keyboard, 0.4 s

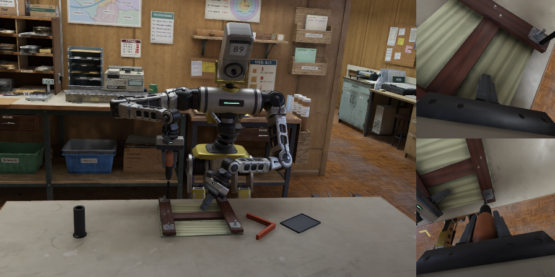R -127 569 1540, 0 100 1, -99 0 -14, 34. L 27 734 1501, -50 82 -29, -51 0 86, 0. Base. Camera 1515, 2 28 96, 100 -6 0

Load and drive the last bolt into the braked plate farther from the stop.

R> x9
